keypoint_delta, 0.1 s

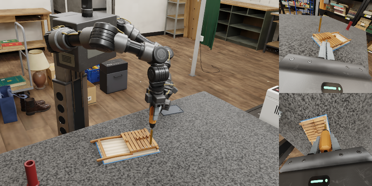R 95 619 1025, -3 100 -1, 36 0 -93, 31. L 126 730 1232, -34 16 -93, -94 0 34, 2. Base. Camera 829, 2 44 90, 100 -5 0

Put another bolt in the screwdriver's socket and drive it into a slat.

R500496501511500471489500529 L500500500495500502504500499 B500500500
